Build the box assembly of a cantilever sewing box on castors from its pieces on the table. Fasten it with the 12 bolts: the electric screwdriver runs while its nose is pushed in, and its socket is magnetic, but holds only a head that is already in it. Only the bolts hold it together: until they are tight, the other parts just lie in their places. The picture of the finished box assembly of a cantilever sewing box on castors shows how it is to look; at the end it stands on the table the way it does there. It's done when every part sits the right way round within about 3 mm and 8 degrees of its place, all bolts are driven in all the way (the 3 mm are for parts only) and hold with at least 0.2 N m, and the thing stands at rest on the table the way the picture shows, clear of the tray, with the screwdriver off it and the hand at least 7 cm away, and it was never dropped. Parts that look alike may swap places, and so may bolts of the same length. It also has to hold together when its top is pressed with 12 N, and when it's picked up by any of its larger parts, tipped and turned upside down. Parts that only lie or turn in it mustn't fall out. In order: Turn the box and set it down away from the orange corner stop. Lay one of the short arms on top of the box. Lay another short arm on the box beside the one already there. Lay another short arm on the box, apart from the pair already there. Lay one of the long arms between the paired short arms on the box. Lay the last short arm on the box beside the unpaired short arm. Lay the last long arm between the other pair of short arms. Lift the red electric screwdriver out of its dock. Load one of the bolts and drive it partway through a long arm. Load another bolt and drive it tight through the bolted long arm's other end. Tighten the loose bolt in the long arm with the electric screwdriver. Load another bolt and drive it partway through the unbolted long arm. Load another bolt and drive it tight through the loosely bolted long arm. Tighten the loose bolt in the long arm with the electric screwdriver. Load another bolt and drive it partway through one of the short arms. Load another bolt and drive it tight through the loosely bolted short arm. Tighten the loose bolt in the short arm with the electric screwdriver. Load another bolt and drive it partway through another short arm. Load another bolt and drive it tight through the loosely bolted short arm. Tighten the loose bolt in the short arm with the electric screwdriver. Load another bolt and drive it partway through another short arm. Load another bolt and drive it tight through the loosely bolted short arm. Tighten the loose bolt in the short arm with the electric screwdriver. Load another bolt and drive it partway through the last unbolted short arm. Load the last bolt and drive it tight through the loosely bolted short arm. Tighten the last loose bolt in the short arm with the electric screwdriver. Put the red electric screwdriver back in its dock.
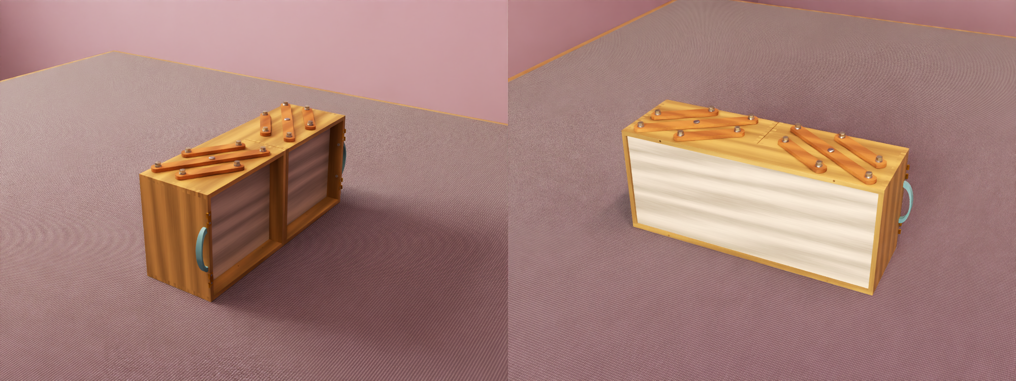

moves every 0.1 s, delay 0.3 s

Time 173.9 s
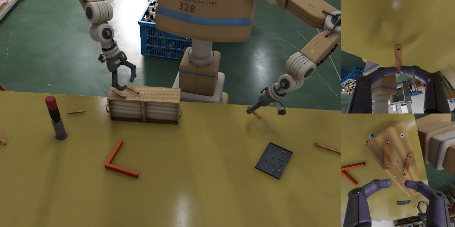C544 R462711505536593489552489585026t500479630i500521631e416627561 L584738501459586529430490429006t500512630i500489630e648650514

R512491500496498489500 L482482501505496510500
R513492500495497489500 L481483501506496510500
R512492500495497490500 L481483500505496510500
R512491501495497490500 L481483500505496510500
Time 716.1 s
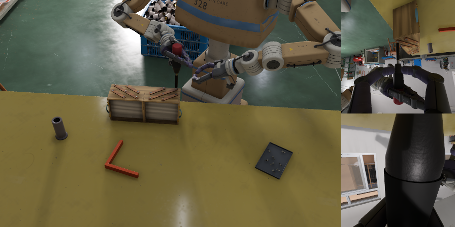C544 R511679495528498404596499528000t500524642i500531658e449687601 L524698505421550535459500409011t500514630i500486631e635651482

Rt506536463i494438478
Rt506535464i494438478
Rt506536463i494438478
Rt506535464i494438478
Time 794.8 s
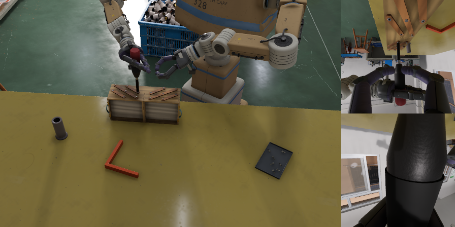C544 R473681489533501405595500533000t500524642i500531658e435673610 L487699510414550491511500401011t500515630i500486630e593653482

Rt508535464i493438478
Rt508534466i493438478
Rt508535464i493438478
Rt508534466i493438478
Rt508535464i493438478
Rt508534466i493438478
Rt508534464i493438478
Rt508534466i493438478
Rt508535464i493438478
Rt508533466i493438478
Rt508534464i493438478
Rt508534466i493438478
Rt508534466i493438478
Rt508534464i493438478
Rt508534466i493438478
Rt508535464i493438478
Rt508534466i493438478
Rt508534464i493438478
Rt508534466i493438478
Rt508534464i493438478
Rt508534464i493438478
Rt508534466i493438478
Rt508534466i493438478
Rt508534464i493438478
Rt508534466i493438478
Rt508535464i493438478
Rt508534466i493438478
Rt508534464i493438478
Rt508534466i493438478
Rt508535464i493438478
Rt508534466i493438478
Rt508534464i493438478
Rt508534466i493438478
Rt508535464i493438478
Rt508534466i493438478
Rt508534464i493438478
Rt508534466i493438478
Rt508535464i493438478 L502499500
Rt508534466i493438478 L507501497498501498500
R501499501500500501500t508534464i493438478 L515504494497503496500t500499500
R502499499501500501500t508534466i493438478 L526508487495505493500i500501500
R503500497503500502500t508535464i493438478 L535512481493506491500i500501500
R505503491507500503500t508534466i493438478 L541514476491508489500t500498499i500503499
R508507486511500505500t508534464i493438478 L544516474491509488500e533484494
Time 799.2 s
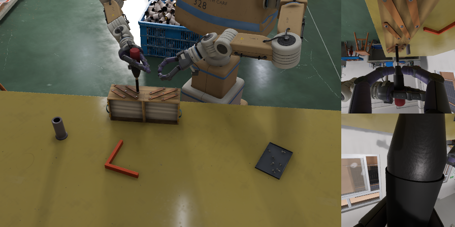C544 R473681489533501405595501533000t500524642i500531658e435673610 L491701508416553492508497400011t500514630i500486630e595652481

R510510482514500507500t508534466i493438478 L545516474491510487500t500498499i500503499
R511512481516500508500t508535464i493438478 L544514476492510487500
R511514481517500508500t508534466i493438478 L544514477493510487500t500499500
R511515482516500508500t508534464i493438478e510477465 L545516476493511488500t500499500
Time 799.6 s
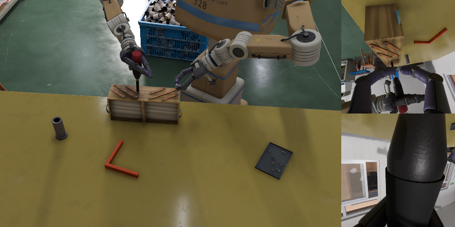C544 R476684484532514406594502533000t500524642i500531658e435670605 L508708498424565494495484401007t500512629i500488630e609647479

R508511487513500506500t508534466i493438478 L545516475493512488500t500500501i500499501
R505505492509500504500t508535464i493438478 L545515475493512487500t500501501e522491503
R502496497504500502500t508534466i493438478 L544514476493512487500t500500501
R501488500t508534464i493438478 L543515476494512488500
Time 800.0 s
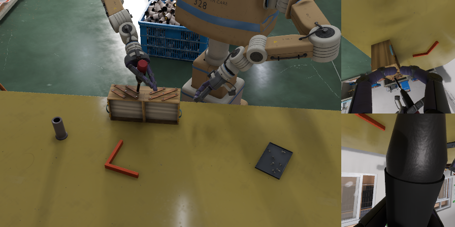C544 R480691476530538412594505534000t500524642i500531658e438661592 L527715488436577497476477406004t500511629i500490629e622643479

R502485499499501500500t508534466i493438478 L544518475495512488500
R504480495497501499500t508535464i493438478 L543517474495512488500
R509478489493501497500t508534466i493438478 L543517476495513488500
R512476484490502496500t508534464i493438478 L545518477496514488500
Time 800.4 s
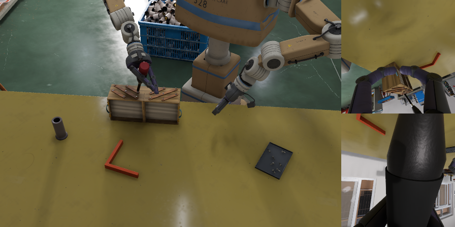C544 R481690475528543414594506534000t500524642i500531658e440656588 L547722478450587500456475414005t500511630i500489630e632641480

R514476482489502495500t508534466i493438478 L545517478496514489500e501496500
R515475482488502495500t508535464i493438478e512511487 L544516476497513489500
R515475482487501495500t508534466i493438478 L544516476497513488500e494498498
R514479481488501494500t508534464i493438478 L544517477498514488500
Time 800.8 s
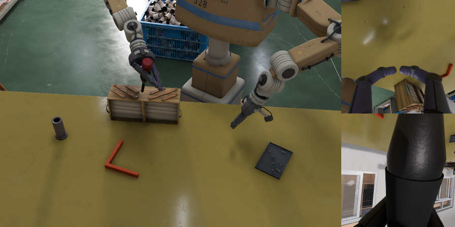C544 R485681469528532410595505532000t500524642i500531658e442656585 L566730468465594504436479426005t500511630i500489630e637640482

R513474480488502494500t508534466i493438478 L542513475498514489500
R513477482489502495500t508535464i493438478e521503484 L540515478499514489500e486508496
R511483487491501497500t508534466i493438478 L536517482499513490500
R507488492494501498500t508534464i493438478 L530518485499510492500e485515497
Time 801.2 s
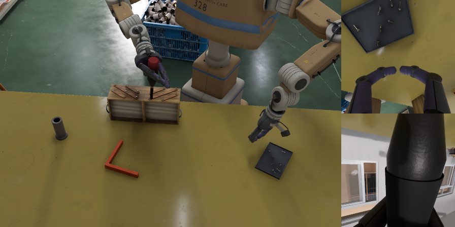C544 R491672460529513405596502529000t500524642i500531658e448662580 L585738457481598506421489440005t500511630i500489630e637640482

R503494497497501499500t508534466i493438478 L519515491499506495500
R501495500499500499500t508535464i493438478 L508510497499503497500
Rt508534466i493438478 L502505500
Rt508534464i493438478
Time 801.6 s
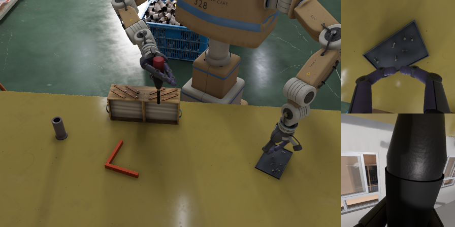C544 R495665454528501404596501528000t500524642i500531658e454664575 L600745450495599508411499454005t500511630i500489630e632643480

Rt508534466i493438478
Rt508535464i493438478
Rt508534466i493438478
Rt508534464i493438478 L500498502
Rt508534466i493438478
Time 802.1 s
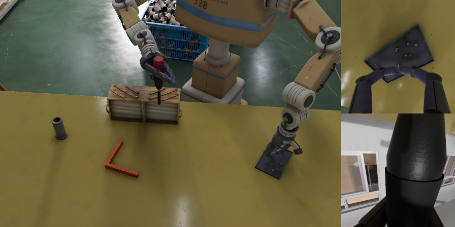C544 R495665454528500404596501528000t500524642i500531658e455664575 L601748449496600508410500456005t500511630i500489630e630646480

Rt508534464i493438478
Rt508534466i493438478
Rt508534464i493438478
Rt508534466i493438478
Rt508534464i493438478
Rt508534466i493438478
Rt508534464i493438478
Rt508534466i493438478
Rt508534464i493438478
Rt508534466i493438478
Rt508534464i493438478
Rt508534466i493438478
Rt508534464i493438478
Rt508534466i493438478
Rt508534464i493438478
Rt508534466i493438478
Rt508534464i493438478
Rt508534466i493438478
Rt508534464i493438478
Rt508534466i493438478
Rt508534464i493438478
Rt508534466i493438478
Rt508534464i493438478
Rt508534466i493438478
Rt508534464i493438478
Rt508534466i493438478
Rt508534464i493438478
Rt508534466i493438478
Rt508534464i493438478
Rt508534466i493438478
Rt508534464i493438478
Rt508534466i493438478
Rt508534464i493438478
Rt508534466i493438478
Rt508534464i493438478
Rt508534466i493438478
Rt508534464i493438478
Rt508534466i493438478
Rt508534464i493438478
Rt508534466i493438478
Rt508534464i493438478
Rt508534466i493438478
Rt508534464i492438478
Rt508534466i492438478
Rt508534464i492438478
Rt508534466i492438478
Rt508534464i492438478
Rt508534466i492438478
Rt508534464i492438478
Rt508533466i492438478
Rt508534464i492438478
Rt508534466i492438478
Rt508534466i492438478
Rt508534464i492438478
Rt508534466i492438478
Rt508535464i492438478
Rt508534466i492438478
Rt508534464i492438478
Rt508534466i492438478
Rt508535464i492438478
Rt508534466i492438478
Rt508534464i492438478
Rt508534466i492438478
Rt508535464i492438478
Rt508534466i492438478
Rt508534464i492438478
Rt508534466i492438478
Rt508535464i492438478
Rt508534466i492438478
Rt508534464i492438478
Rt508534466i492438478
Rt508535464i492438478
Rt508534466i492438478
Rt508534464i492438478
Rt508534466i492438478
Rt508535464i492438478 L500499502
Rt508534466i492438478 L500502501
Rt508534464i492438478 L500505501500499500500
Rt508534466i492438478 L499507501
Rt508535464i492438478 L499506501t500501500
Rt508534466i492438478 L499506501
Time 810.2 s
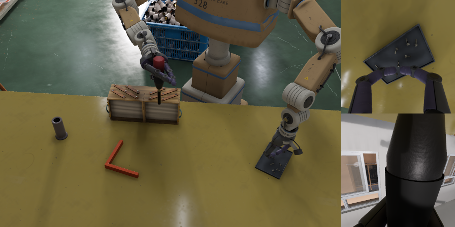C544 R495665454528500404596501528000t500524643i500531658e455664575 L601749449496600508410500456005t500511630i500489630e630646480

Rt508534464i492438478 L500505501
Rt508534466i492438478 L500504502
Rt508535464i492438478 L500503502
Rt508534466i492438478 L500501502
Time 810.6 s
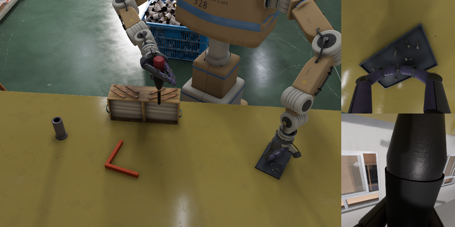C544 R495665454528500404596501528000t500524642i500531658e455664575 L600752449496600508411500455006t500512630i500489630e628648480

Rt508534464i492438478 Lt500495500i500505500
Rt508534466i492438478
Rt508535464i492438478
Rt508534466i492438478 L500498502t500497501i500504501
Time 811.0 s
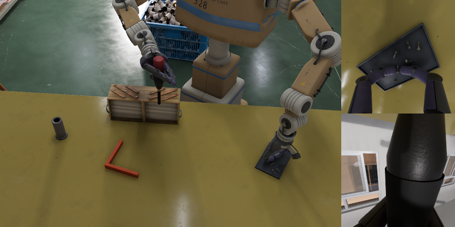C544 R495665454528500404596501528000t500524643i500531658e455664575 L600754449496600508411500455006t500512630i500489630e628650480

Rt508534464i492438478 Lt500501500i500501499
Rt508534466i492438478 Lt500500499i500502498
Rt508535464i492438478
Rt508534466i492438478 Lt500498499i500503499
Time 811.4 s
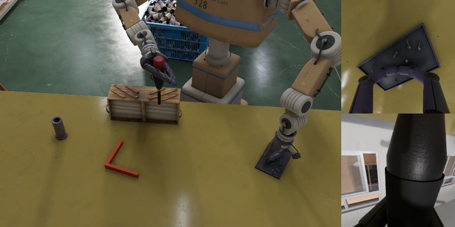C544 R495665454528500404596501528000t500524643i500531658e455664575 L600754449496600508411500455000t500507630i500493631e628650480

Rt508534464i492438478
Rt508534466i492438478
Rt508535464i492438478
Rt508534466i492438478
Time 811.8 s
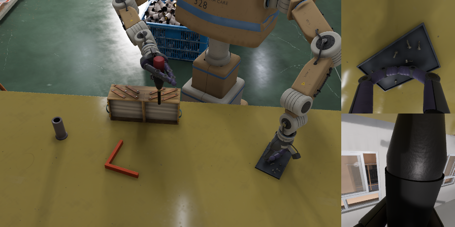C544 R495665454528500404596501528000t500524642i500531658e455664575 L600754449496600508411500455000t500508629i500493630e628650480

Rt508534464i492438478
Rt508534466i492438478
Rt508535464i492438478
Rt508534466i492438478 Le502514502
Rt508534464i492438478
Rt508534466i492438478
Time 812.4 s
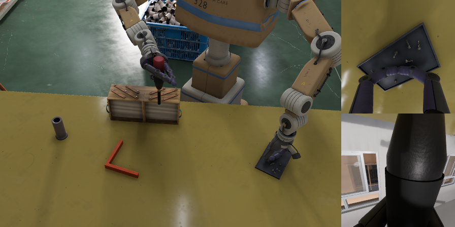C544 R495665454528500404596501528000t500524642i500531658e455664575 L600754449496600508411500455000t500507630i500494630e628650480

Rt508535464i492438478
Rt508534466i492438478 L500497502
Rt508534464i492438478 L500496502
Rt508534466i492438478 L501491502
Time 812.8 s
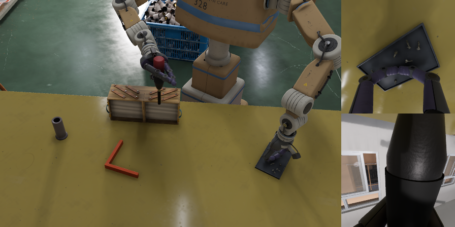C544 R495665454528500404596501528000t500524642i500531658e455664575 L600754449496600508411500455000t500507630i500494630e630653481

Rt508535464i492438478 L501484502
Rt508534466i492438478 L500482502
Rt508534464i492438478 L500484502
Rt508534466i492438478 L500489501
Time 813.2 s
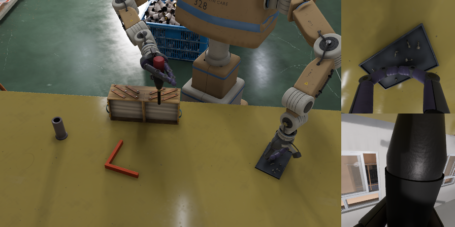C544 R495665454528500404596501528000t500524642i500531658e455664575 L601752449496600508411500455000t500507630i500494630e630652481

Rt508535464i492438478
Rt508534466i492438478
Rt508534464i492438478
Rt508534466i492438478
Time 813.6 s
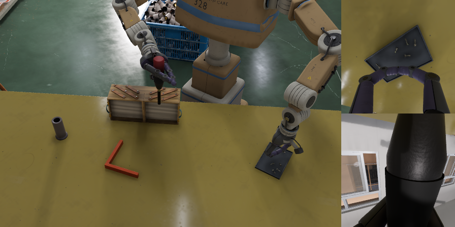C544 R495665454528500404596501528000t500524642i500531658e455664575 L601747449496600508411500455000t500507630i500494630e632649481

Rt508535464i492438478
Rt508534466i492438478
Rt508534464i492438478
Rt508534466i492438478
Rt508535464i492438478
Rt508534466i492438478
Rt508534464i492438478
Rt508534466i492438478
Rt508535464i492438478
Rt508534466i492438478
Rt508534464i492438478 L499496502500499500500
Rt508534466i492438478 L497493503500497501500
Rt508535464i492438478 L492490504501492503500
Rt508534466i492438478 L487488505503486505500
Rt508534464i492438478 L478486507505477507500
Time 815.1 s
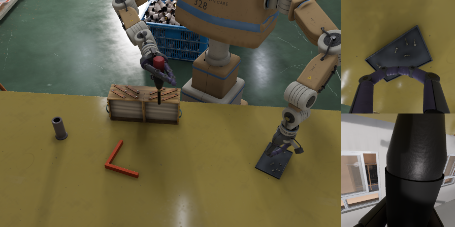C544 R495665454528500404596501528000t500524642i500531658e455664575 L600746449496600508411500454000t500507630i500494630e632649481

Rt508534466i492438478 L470485510507469510500
Rt508534464i492438478 L463484511510464512500
Rt508534466i492438478 L461484511512464513500
Rt508534464i492438478 L459485511512468513500
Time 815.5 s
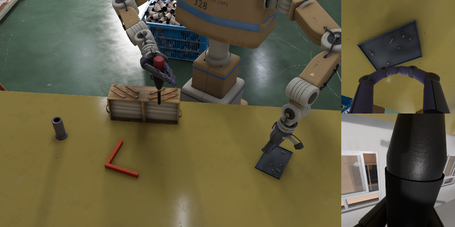C544 R495665454528500404596501528000t500524642i500531658e455664575 L593742450485598510426496433000t500507630i500494630e634648481

Rt508534466i492438478 L458485511512473514500
Rt508534464i492438478 L459485511510481515500
Rt508534466i492438478 L460486512508488517500
Rt508534464i492438478 L461487513505494518500
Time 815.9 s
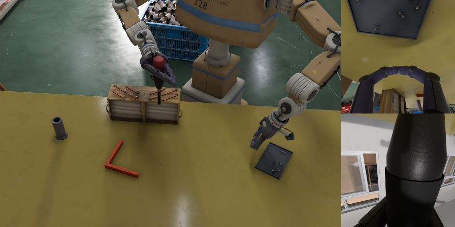C544 R495665454528500404596501528000t500524642i500531658e455664575 L576736454463592513466499406000t500507630i500494630e637651482

Rt508534466i492438478 L461487512504497518500
Rt508534464i492438478 L461487511503499518500
Rt508534466i492438478 L459487511503499518500
Rt508534464i492438478 L458486511502499518500
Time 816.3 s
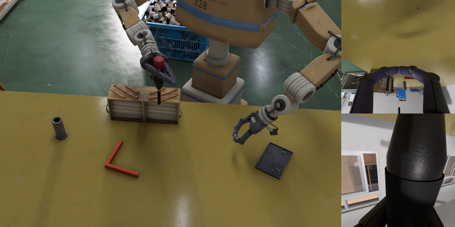C544 R495665454528500404596501528000t500524642i500531658e455664575 L559731458440579514481503402000t500507630i500494630e640655484

Rt508534466i492438478 L459485510502499518500e490515501
Rt508534464i492438478 L459485512502499519500
Rt508534466i492438478 L459486512502499518500
Rt508534464i492438478 L459487512502498518500
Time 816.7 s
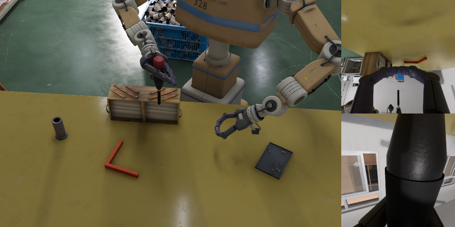C544 R495665454528500404596501528000t500524642i500531658e455664575 L541725462423561516482502402000t500507630i500494630e638661485

Rt508534466i492438478 L459487512502498518500
Rt508534464i492438478 L458488513502498518500
Rt508534466i492438478 L458488512502498518500
Rt508534464i492438478 L459487511502498518500
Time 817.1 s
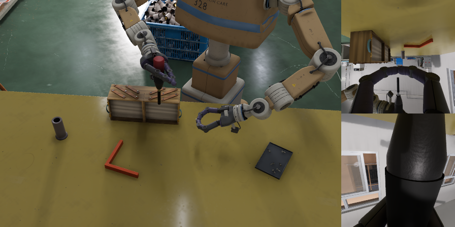C544 R495665454528500404596501528000t500524642i500531658e455664575 L523719466410540516483501401000t500507630i500494630e632668485

Rt508534466i492438478 L459487511502498517500
Rt508534464i492438478 L463489510502499514500
Rt508534466i492438478 L468492509501499511500
R500498502t508534464i492438478 L475494507501499507500
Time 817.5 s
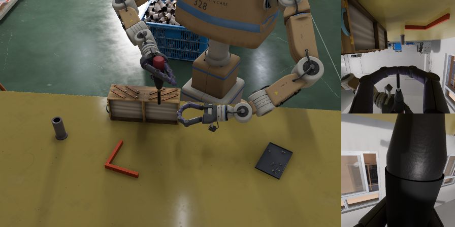C544 R495665454528500404596501528000t500524642i500531658e455664575 L505714469402515515485501401000t500507630i500494630e622679488

Rt508534466i492438478 L482496505500499504500
Rt508534464i492438478 L488497504
Rt508534466i492438478 L492498504
Rt508534464i492438478
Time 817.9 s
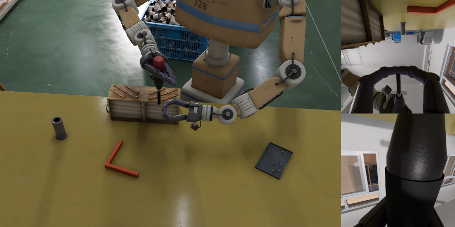C544 R495665454528500404596501528000t500524642i500531658e455664575 L493711472401501515485501401000t500507630i500494630e609685492

Rt508534466i492438478
Rt508534464i492438478
Rt508534466i492438478
Rt508534464i492438478
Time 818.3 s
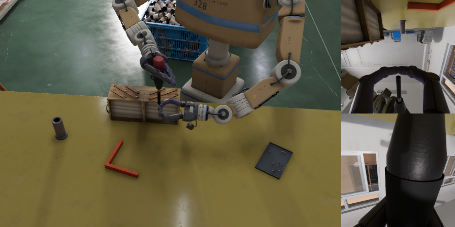C544 R495665454528500404596501528000t500524642i500531658e455664575 L490711472401500514486500401000t500507630i500494630e605686493

Rt508534466i492438478
Rt508534464i492438478
Rt508534466i492438478
Rt508534464i492438478
Rt508534466i492438478
Rt508534464i492438478
Rt508534466i492438478
Rt508534464i492438478
Rt508534466i492438478
Rt508534464i492438478
Rt508534466i492438478
Rt508534464i492438478
Rt508534466i492438478
Rt508534464i492438478
Rt508534466i492438478
Rt508534464i492438478
Rt508534466i492438478
Rt508534464i492438478
Rt508534466i492438478
Rt508534464i492438478
Rt508534466i492438478
Rt508534464i492438478
Rt508534466i492438478
Rt508534464i492438478
Rt508534466i492438478
Rt508534464i492438478
Rt508534466i492438478
Rt508534464i492438478
Rt508534466i492438478
Rt508534464i492438478
Rt508534466i492438478
Rt508534464i492438478
Rt508534466i492438478
Rt508534464i492438478
Rt508534466i492438478
Rt508534464i492438478
Rt508534466i492438478
Rt508534464i492438478
Rt508534466i492438478
Rt508534464i492438478
Rt508534466i492438478
Rt508534464i492438478
Rt508534466i492438478
R500498502500501500500t508534464i492438478
R498498502500504500500t508534466i492438478
R496499502501507500500t508534464i492438478
R493500501501512500500t508534466i492438478
R492500501501516500500t508534464i492438478
R492500501501517500500t508534466i492438478
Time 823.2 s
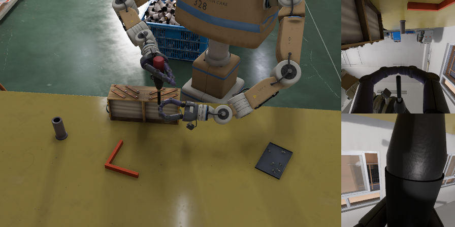C544 R494665454524500403597501524000t500524642i500531658e455665575 L490711472401500514486500401000t500507630i500494630e605686493

R492501501501516500500t508534464i492438478
R493501502500514500500t508534466i492438478
R494500503500512500500t508534464i492438478
R496499502501508500500t508534466i492438478
